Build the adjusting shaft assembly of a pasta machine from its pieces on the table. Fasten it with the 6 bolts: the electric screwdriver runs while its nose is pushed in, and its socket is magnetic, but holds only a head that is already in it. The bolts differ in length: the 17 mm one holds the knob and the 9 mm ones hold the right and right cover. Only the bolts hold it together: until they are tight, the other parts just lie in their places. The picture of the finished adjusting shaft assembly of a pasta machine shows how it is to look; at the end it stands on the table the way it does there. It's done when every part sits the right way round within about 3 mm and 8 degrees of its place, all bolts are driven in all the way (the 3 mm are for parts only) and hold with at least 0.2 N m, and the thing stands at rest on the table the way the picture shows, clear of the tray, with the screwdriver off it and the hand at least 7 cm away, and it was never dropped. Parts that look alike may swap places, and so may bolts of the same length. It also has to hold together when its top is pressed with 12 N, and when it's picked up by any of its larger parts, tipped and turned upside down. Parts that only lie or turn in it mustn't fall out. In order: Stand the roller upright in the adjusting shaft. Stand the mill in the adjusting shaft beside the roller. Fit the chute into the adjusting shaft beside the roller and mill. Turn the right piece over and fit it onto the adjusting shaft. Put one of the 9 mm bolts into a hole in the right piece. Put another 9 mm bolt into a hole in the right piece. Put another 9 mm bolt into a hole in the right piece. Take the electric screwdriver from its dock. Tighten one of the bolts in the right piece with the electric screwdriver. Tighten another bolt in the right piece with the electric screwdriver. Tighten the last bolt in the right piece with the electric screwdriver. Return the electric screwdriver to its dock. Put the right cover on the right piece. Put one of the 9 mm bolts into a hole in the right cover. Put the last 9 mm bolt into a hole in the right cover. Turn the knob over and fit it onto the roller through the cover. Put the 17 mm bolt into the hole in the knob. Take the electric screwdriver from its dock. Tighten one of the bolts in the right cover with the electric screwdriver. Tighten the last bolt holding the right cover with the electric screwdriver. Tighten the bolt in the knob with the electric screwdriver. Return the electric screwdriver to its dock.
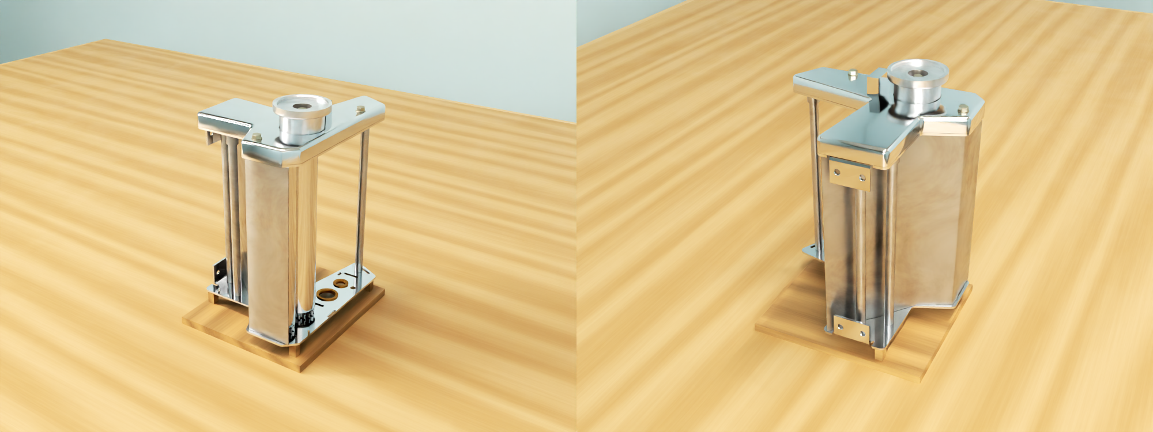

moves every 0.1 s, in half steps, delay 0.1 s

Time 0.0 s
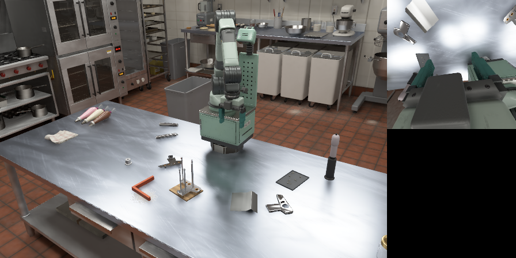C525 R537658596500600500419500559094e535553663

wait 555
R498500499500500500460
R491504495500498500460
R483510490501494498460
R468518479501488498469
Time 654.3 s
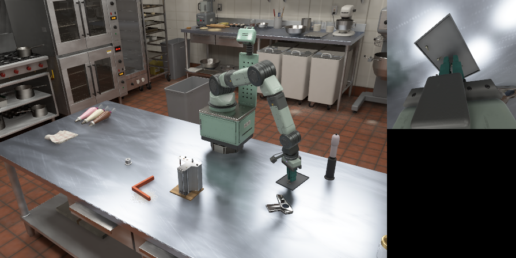C525 R611733590513599505533500406010e573605615

R501506498
R500506500
R500500500
hold
hold
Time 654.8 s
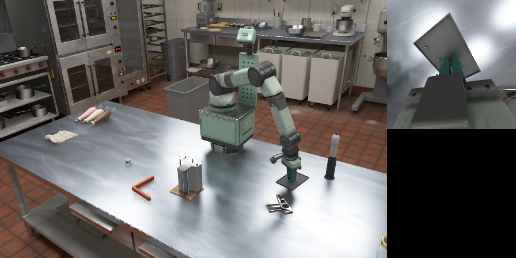C525 R611734590513599505533500406010e573605615

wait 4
R500500500500500500490
hold
hold
hold
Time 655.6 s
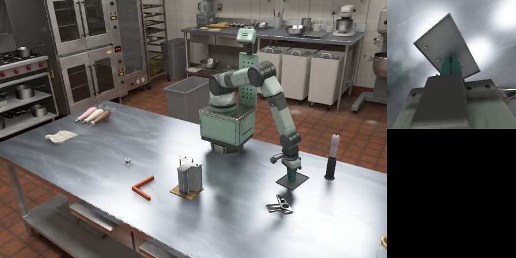C525 R611734590513599505533500406006e573605615

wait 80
R499498502
R499494502
R498486499
R494474499503504499500
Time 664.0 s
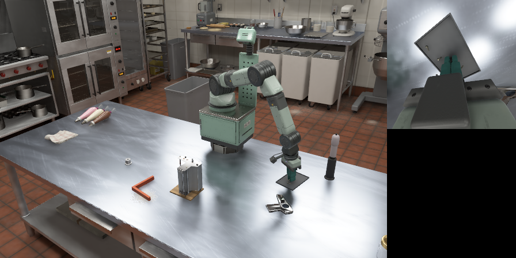C525 R611733591513599505533500406006e573605615

R485464498507508500500
R470458499512512500500
R455452497516518500500
R441452498523522497500
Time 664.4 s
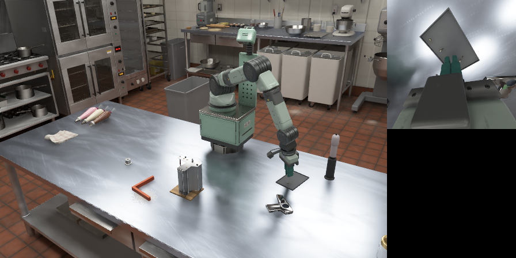C525 R606725590514599510526506404006e567599616

R429454496525524493500
R421456494524524491500
R414456493522524490500
R413460492520520486500
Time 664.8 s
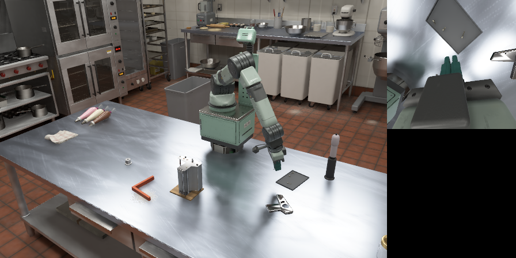C525 R590715589522595523509522403006e549594613

R407462489518520485500
R407464489514518483500e403492509
R406464488513518482500
R408466487511518481500
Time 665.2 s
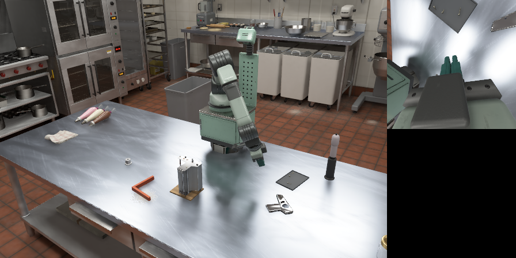C525 R570706587537588530498533406006e527591614

R407466486509518480500
R406468488507516476500
R407470486504516477500
R408470484501516478500
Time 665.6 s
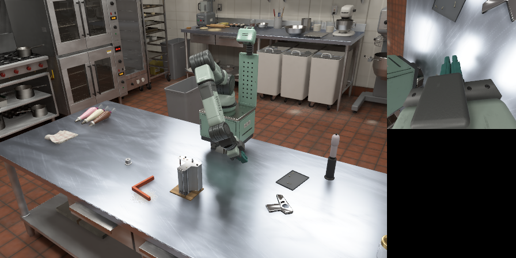C525 R549699583555579529492540409006e506592618

R408470484501516478500
R405470485499516474500
R403472484496518475500e428526533
R406474483494518474500
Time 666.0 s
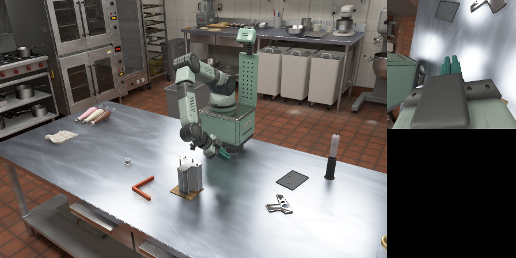C525 R529692580571567521488541410006e488595625

R404474482493518473500
R407476481488518472500
R412478480485520473500
R414482481483520474500
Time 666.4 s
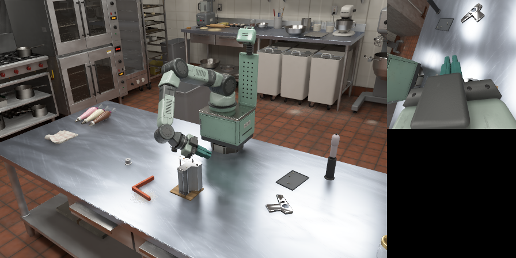C525 R508686576585553506483537409006e474603633

R419486481482520476500
R428488484481520477500
R436490484478520478500
R440494484475520479500
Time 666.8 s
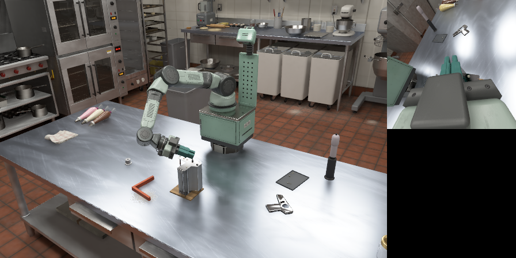C525 R491683572592536486475528407006e462613641

R448498486474520481500
R454502488475520483500
R464508486477518484500
R476516489482516487500
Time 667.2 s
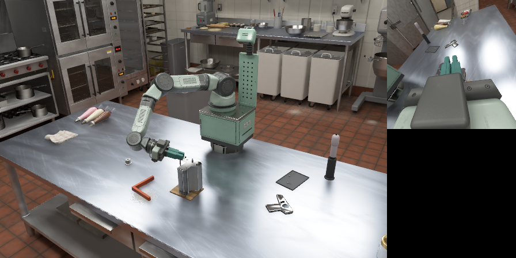C525 R480683569593518468465514407006e455624648

R492522491486512492500
R502526492
R508526493498502499500
R509522496
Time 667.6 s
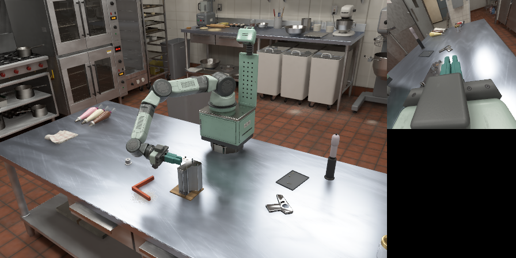C525 R479688567591510460459509409006e452633650

R505514499
hold
hold
hold
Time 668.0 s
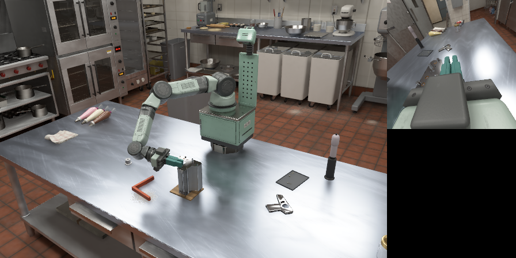C525 R480690566591510460459509409006e453635649

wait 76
R501500498498500499500
R501502498
R500502500497500501500
R499502502496500500500e502500497
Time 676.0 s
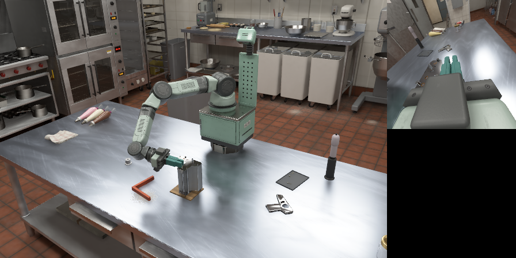C525 R480690566591509460459508409006e453636649

R500502500496500500500
R501502498496500500500
hold
hold
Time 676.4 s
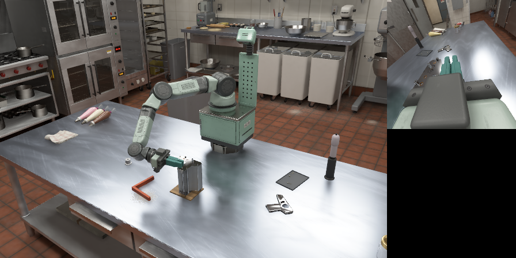C525 R480691566591508460459505409006e453636649

hold
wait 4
R500504500
R499508502
R502510501
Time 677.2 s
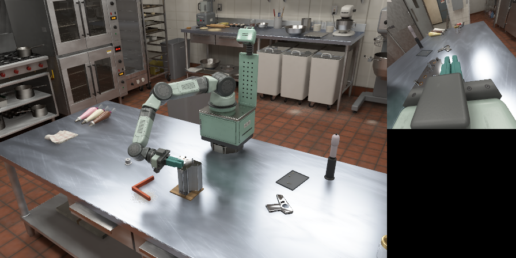C525 R480691566591508459459505409006e453636649

R500500500
hold
hold
hold
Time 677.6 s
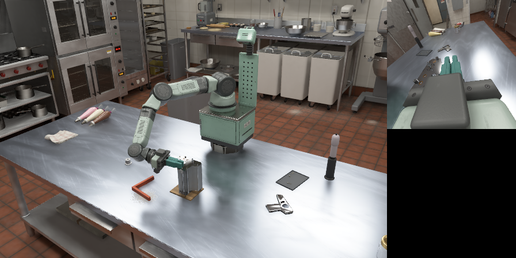C525 R480692566591508459459505409006e453637649

hold
hold
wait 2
R502500501
R501500503
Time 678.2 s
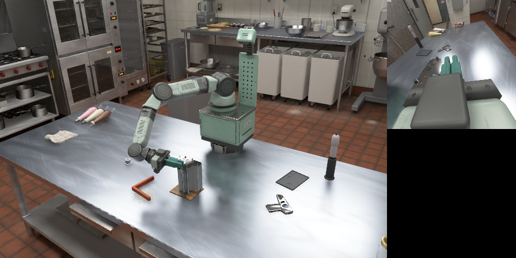C525 R480692566591508459459505409006e453637649

hold
R500502500
hold
R499502497
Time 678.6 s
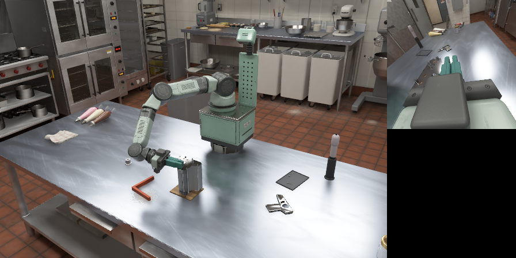C525 R480692566591508459459505409006e453637649

hold
R501500498
R503500499
R502500501
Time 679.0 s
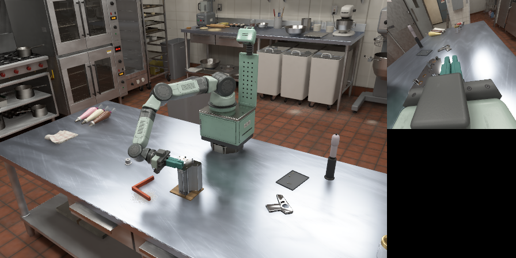C525 R480692566591508459459505409006e453637649

hold
R502502501
R501502503
hold
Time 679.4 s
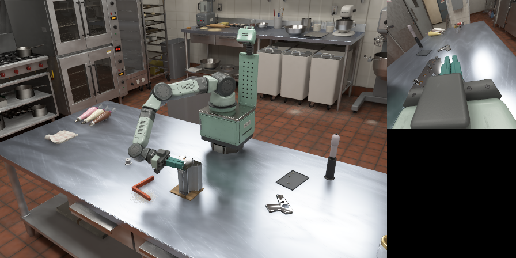C525 R480692566591508459459505409006e453637649

R500500500
hold
hold
hold
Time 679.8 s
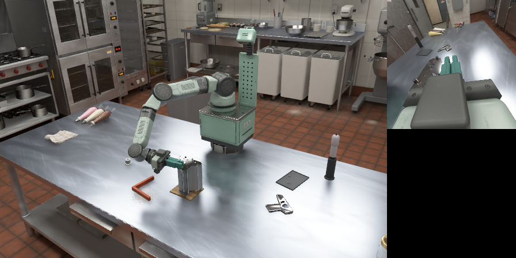C525 R480692566591508459459505409006e453637649

hold
hold
Re490522522
R500502500
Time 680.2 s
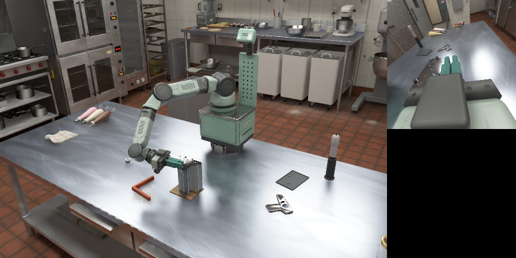C525 R480692566591508460459505409006e453637649

R500506500
R501506498
R500506500
R500500500
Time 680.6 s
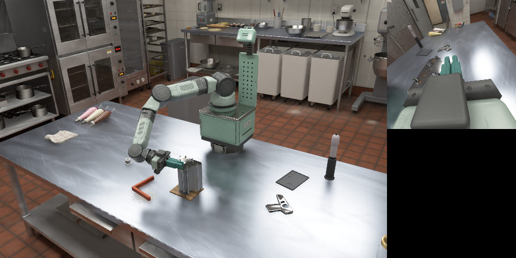C525 R480693566591507459459505409006e451640651

hold
hold
hold
hold
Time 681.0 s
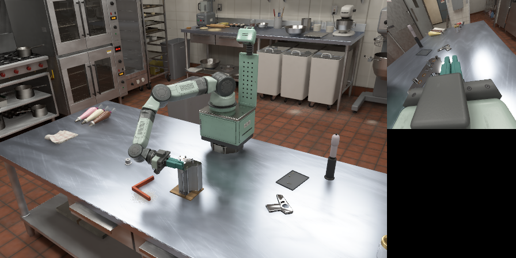C525 R480693566591508459459505409006e451640651

hold
hold
hold
hold
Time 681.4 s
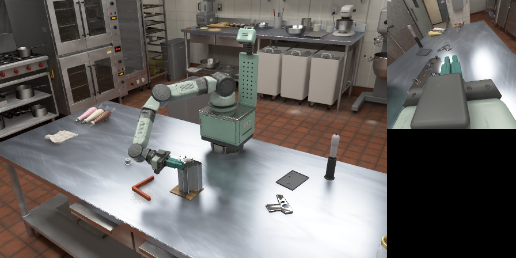C525 R480693566591508459459505409006e451640651

hold
hold
hold
hold
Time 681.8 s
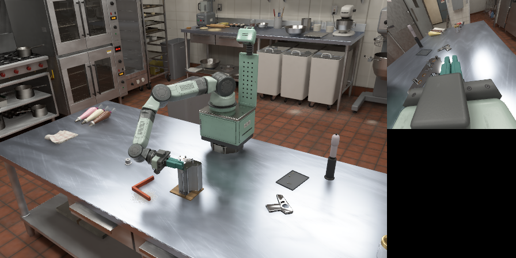C525 R480693566591508459459505409006e451640651

hold
hold
hold
hold
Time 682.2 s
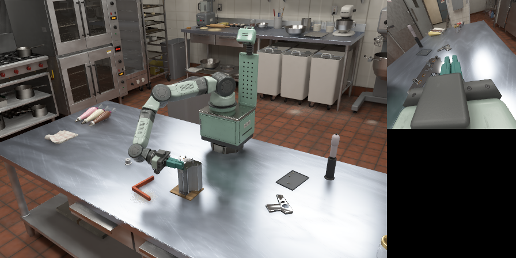C525 R480693566591508459459505409006e451640651

hold
hold
hold
hold
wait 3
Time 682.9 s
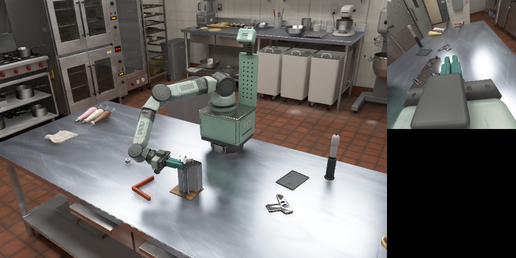C525 R480693566591508459459505409006e451640651

hold
hold
hold
hold
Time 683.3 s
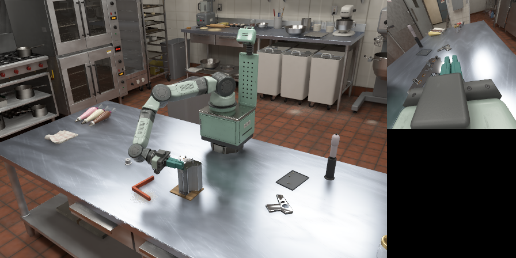C525 R480693566591508459459505409006e451640651

hold
hold
hold
hold
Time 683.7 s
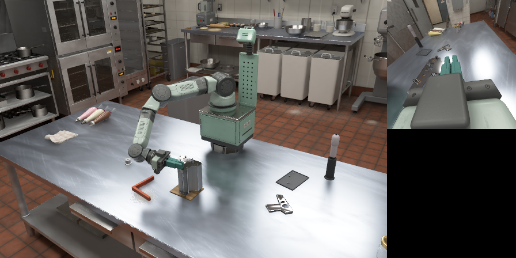C525 R480693566591508459459505409006e451640651

hold
hold
hold
hold
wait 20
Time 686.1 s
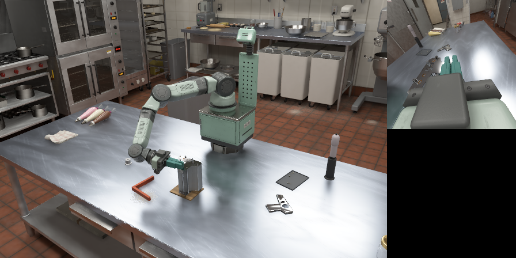C525 R480693566591508459459505409006e451640651

hold
hold
hold
hold
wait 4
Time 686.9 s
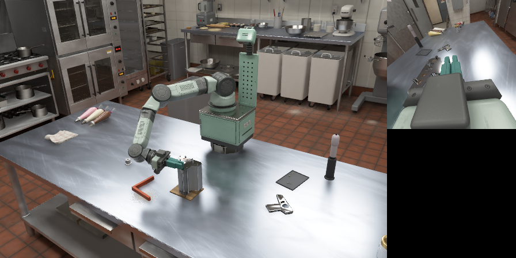C525 R480693566591508459459505409006e451640651

hold
hold
hold
hold
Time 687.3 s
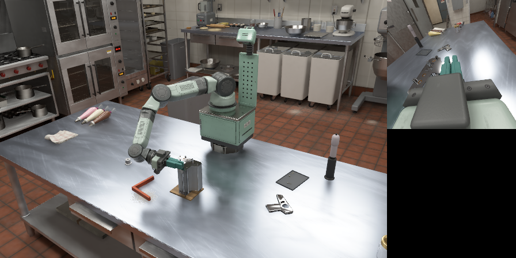C525 R480693566591508459459505409006e451640651

hold
hold
hold
hold
hold
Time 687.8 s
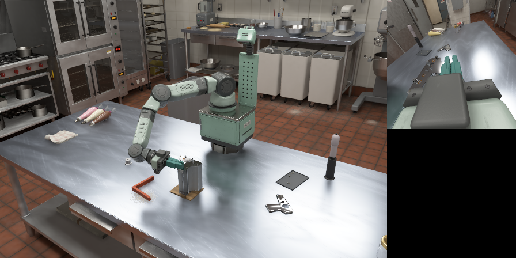C525 R480693566591508459459505409006e451640651

hold
hold
hold
hold
hold
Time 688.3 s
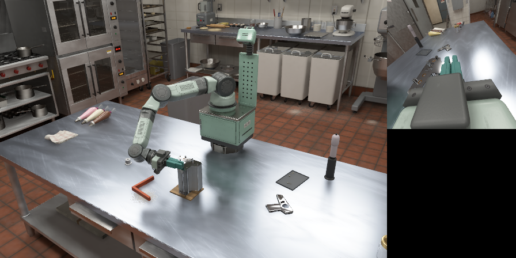C525 R480693566591508459459505409006e451640651

hold
hold
hold
hold
hold
